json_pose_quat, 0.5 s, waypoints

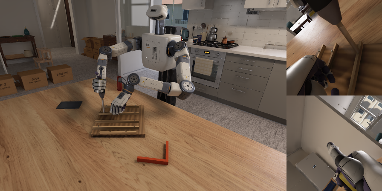R 665 177 236, -15 97 17, 95 9 29, 0, tips 67 94 80, 21 37 79, 5 37 78, -11 36 77, -29 45 75. L 629 210 41, 0 0 -100, -100 0 0, 3, tips 17 -34 106, 18 -60 108, 6 -43 75, -10 -40 66, -21 -39 59. Base. Camera 1118 904 564, -64 -64 -43, -71 70 1
{"right": {"position": [0.665, 0.177, 0.236], "rotation": [0.501, -0.343, -0.544, -0.580], "gripper": 0.000, "thumb": [0.067, 0.094, 0.080], "index": [0.021, 0.037, 0.079], "middle": [0.005, 0.037, 0.078], "ring": [-0.011, 0.036, 0.077], "little": [-0.029, 0.045, 0.075]}, "left": {"position": [0.629, 0.210, 0.041], "rotation": [0.002, -0.707, 0.707, 0.001], "gripper": 0.003, "thumb": [0.017, -0.034, 0.106], "index": [0.018, -0.060, 0.108], "middle": [0.006, -0.043, 0.075], "ring": [-0.010, -0.040, 0.066], "little": [-0.021, -0.039, 0.059]}, "base": [0.000, 0.000, 0.000]}

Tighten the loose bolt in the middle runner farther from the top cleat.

{"right": {"position": [0.665, 0.177, 0.233], "rotation": [0.505, -0.342, -0.539, -0.581], "thumb": [0.065, 0.095, 0.081], "index": [0.022, 0.037, 0.074], "middle": [0.005, 0.038, 0.072], "ring": [-0.011, 0.038, 0.070], "little": [-0.029, 0.044, 0.073]}, "left": {"position": [0.630, 0.211, 0.040], "index": [0.018, -0.060, 0.107], "middle": [0.006, -0.044, 0.074], "little": [-0.022, -0.039, 0.059]}}
